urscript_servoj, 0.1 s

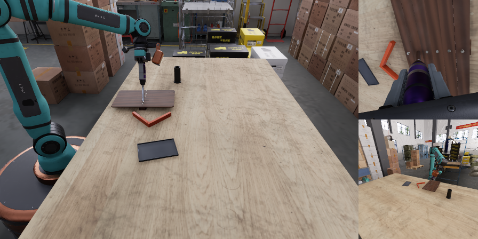R joints -22 -4 113 -22 85 34, 548 108 135, -6 -42 -90, 12 90 -43, 33. Base. Camera 601 -898 572, 10 81 -58, 99 -14 -1
servoj([-0.3852, -0.0672, 1.9732, -0.3860, 1.4759, 0.5987])
rq_move(178)
set_base([0.000, 0.000, 0.0000])

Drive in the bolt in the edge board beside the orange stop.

servoj([-0.3696, -0.0792, 1.9677, -0.3675, 1.4733, 0.5760])
rq_move(255)
set_base([0.000, 0.000, 0.0001])
